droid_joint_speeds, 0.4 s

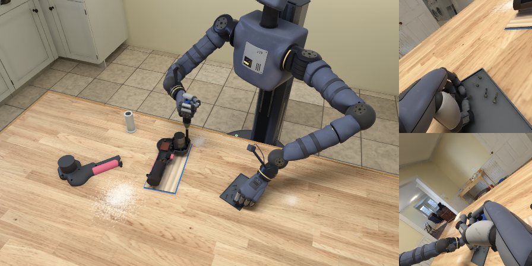R joints 45 23 -42 101 94 -35 46, 524 83 258, -34 94 -5, 94 34 8, 0, tips 36 65 102, 20 39 68, 6 37 69, -9 32 68, -21 29 65. L joints 91 69 -118 101 50 -27 65, 572 351 -2, 10 -18 -98, -99 -5 -9, 3, tips 18 -33 104, 18 -60 107, 6 -43 74, -10 -40 66, -22 -39 59. Torso joints 583. Base. Camera 1151 725 1016, -49 -52 -70, -73 69 0

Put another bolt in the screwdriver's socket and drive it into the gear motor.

[0.00, 0.00, 0.01, -0.02, 0.02, -0.01, -0.03, 1.00, 0.000, 0.000, 0.000, 0.000, 0.000, 0.000, 0.000, 0.000, 0.000, 0.000, 0.000, 0.000, 0.000, 0.000, 0.000, 0.00, 0.00, 0.00, 0.00, 0.00, 0.00, 0.00, 0.96, 0.000, 0.000, 0.000, 0.000, 0.000, 0.000, 0.000, 0.000, 0.000, 0.000, 0.000, 0.000, 0.000, 0.000, 0.000, 0.000, 0.000, 0.000, 0.000]
